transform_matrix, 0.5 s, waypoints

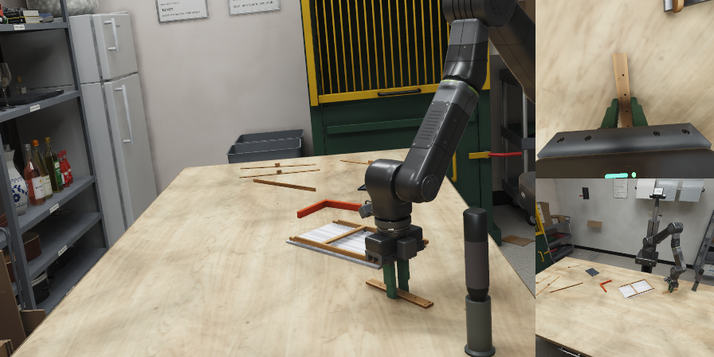R 516 312 774, 0 0 -100, -79 -61 1, 21. Base. Camera 601 1511 1312, 12 -96 -24, -99 -9 -11
matrix: 0.614 -0.790 -0.005 0.516 -0.790 -0.614 -0.004 0.312 0.000 0.006 -1.000 0.774; gripper: 0.021
base: 0.000 0.000 0.000

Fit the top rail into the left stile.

matrix: 0.620 -0.785 -0.007 0.518 -0.785 -0.620 0.004 0.310 -0.007 0.004 -1.000 0.790; gripper: 0.019
